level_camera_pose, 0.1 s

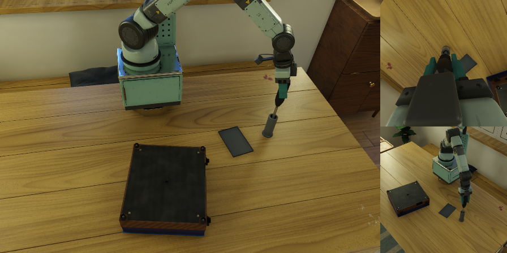R 390 728 879, 27 96 -7, -29 1 -96, 38. Camera 973, 3 73 68, 100 -5 0
R598682470527596493471501404038

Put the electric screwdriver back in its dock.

R598690469527596493471501404000
